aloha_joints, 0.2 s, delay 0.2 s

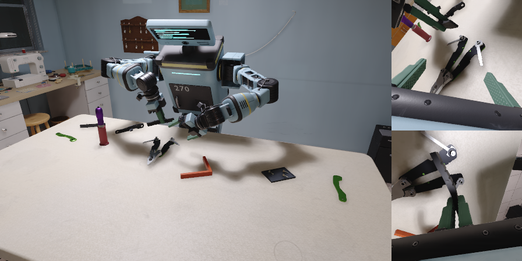R joints 128 19 -97 91 -67 78 -26, 476 -5 141, -23 22 -95, -97 -12 20, 7. L joints 115 44 -98 87 -34 59 -137, 528 109 119, -20 -83 -53, -50 55 -67, 110. Torso joints 352. Base. Camera 1523 535 601, -86 -30 -40, -33 94 0
[2.012, 0.776, -1.703, 1.516, -0.587, 1.031, -2.390, 1.00, 2.233, 0.331, -1.688, 1.587, -1.162, 1.360, -0.462, 0.07, 0.352, 0.000, 0.000, 0.000]

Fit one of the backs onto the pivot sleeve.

[2.009, 0.775, -1.704, 1.515, -0.586, 1.031, -2.392, 1.00, 2.297, 0.339, -1.795, 1.601, -1.199, 1.317, 0.015, 0.00, 0.353, 0.000, 0.000, 0.000]
